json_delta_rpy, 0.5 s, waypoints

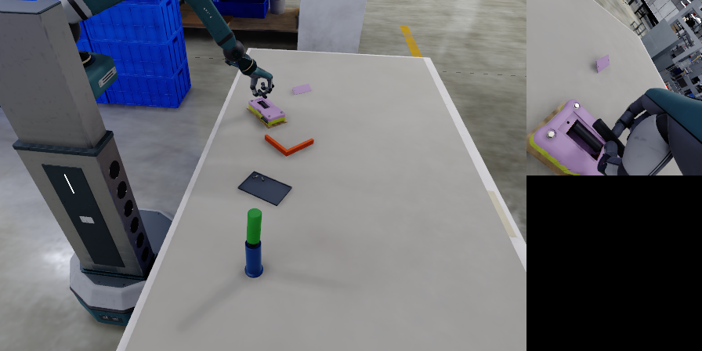R 365 -559 845, -9 -8 -99, 60 -80 1, 2, tips 18 34 106, 18 57 108, 6 45 63. Base. Camera -906 -740 1551, 74 11 -66, 14 -99 0

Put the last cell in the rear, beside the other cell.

{"arm": {"position": {"x": 4.7, "y": 1.4, "z": -19.0}, "rotation": {"roll": 0.0, "pitch": 0.0, "yaw": 0.5}, "grip": 0.00, "thumb": {"thumb_x": 0.2, "thumb_y": 3.5, "thumb_z": -1.4}, "index": {"index_x": 1.9, "index_y": -6.9, "index_z": -4.4}, "middle": {"middle_x": 0.0, "middle_y": -0.8, "middle_z": 0.6}}, "base": {"forward": 0.2, "left": 0.0, "turn_left": 0.0}}
